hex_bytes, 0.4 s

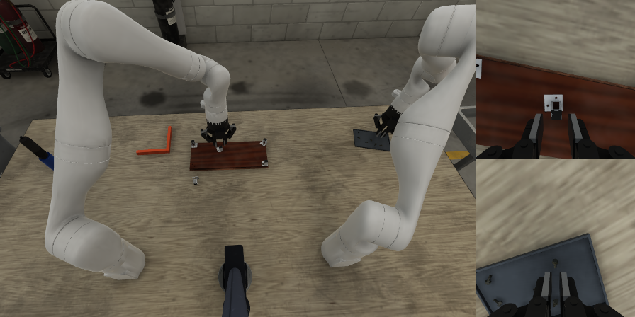R 604 769 635, 0 100 0, 88 0 -48, 8. L -72 738 562, 0 100 0, 97 0 25, 26. Camera 813, 0 84 55, 100 0 0

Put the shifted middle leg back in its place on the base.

800800800800800800E4F7FF7FD83F8007FE7EEB23
